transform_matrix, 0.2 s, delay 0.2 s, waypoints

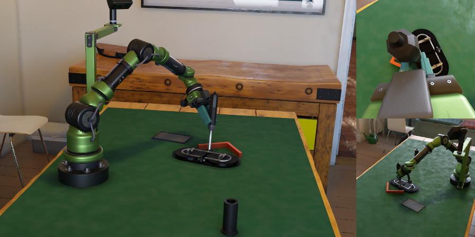R 404 337 888, 50 -46 -73, -53 -83 16, 28. Camera 495 -1532 1449, -11 95 -29, 99 12 3
matrix: 0.681 -0.532 0.503 0.404 -0.307 -0.831 -0.463 0.337 0.664 0.161 -0.730 0.888; gripper: 0.028

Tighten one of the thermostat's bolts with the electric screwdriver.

matrix: 0.681 -0.532 0.504 0.405 -0.305 -0.831 -0.466 0.336 0.666 0.163 -0.728 0.884; gripper: 0.000
